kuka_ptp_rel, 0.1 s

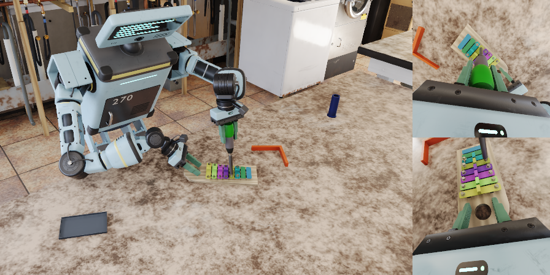R joints 74 22 -60 111 -149 62 23, 528 40 27, 51 59 -63, 76 -65 0, 48. L joints 115 15 -60 74 66 -113 41, 619 111 187, 13 5 -99, -17 -98 -8, 38. Torso joints 329. Base. Camera 1486 -697 915, -66 54 -53, 62 79 3

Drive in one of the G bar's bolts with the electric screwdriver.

L: PTP_REL {A1 -0.16, A2 -0.02, A3 -0.05, A4 0.04, A5 -0.10, A6 0.13, A7 0.03}
L: GRIP(27.6)
